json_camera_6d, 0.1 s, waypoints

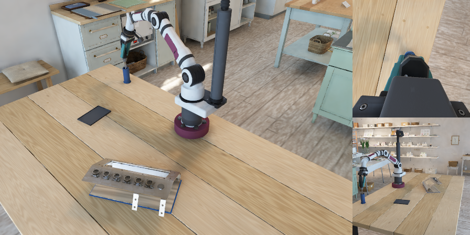R -306 -371 1644, -30 65 70, 55 -49 68, 28. Camera 850, 0 -81 -59
{"arm": {"position": [-0.306, -0.371, 1.644], "rotation": [-0.782, -0.588, 0.208, 0.547, -0.486, 0.682], "gripper": 0.028}}

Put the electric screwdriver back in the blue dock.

{"arm": {"position": [-0.305, -0.349, 1.661], "rotation": [-0.810, -0.559, 0.174, 0.500, -0.505, 0.704], "gripper": 0.000}}
